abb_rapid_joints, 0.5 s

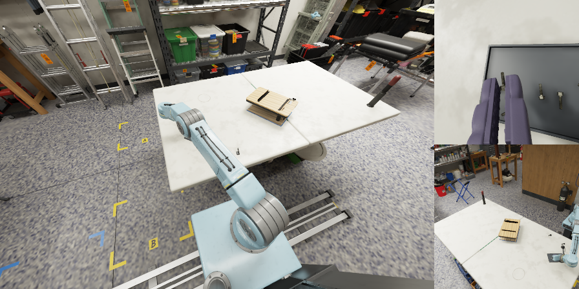R joints -16 75 4 44 -84 120 -68, 684 62 55, -25 -75 -61, -85 48 -24, 7. Torso joints 474. Base. Camera 11 159 696, 59 -21 -78, -34 -94 0
MoveAbsJ [-15.8,74.7,3.6,44.4,-84.3,119.9,-67.9], vmax, fine, tool0;
g_MoveTo 6.7;
Set_torso [474.5];
Set_base [0.0,0.0,0.0];

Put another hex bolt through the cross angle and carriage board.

MoveAbsJ [-8.6,67.5,8.1,53.6,-79.9,111.9,-26.6], vmax, fine, tool0;
g_MoveTo 7.8;
Set_torso [470.2];
Set_base [0.0,-0.3,0.0];
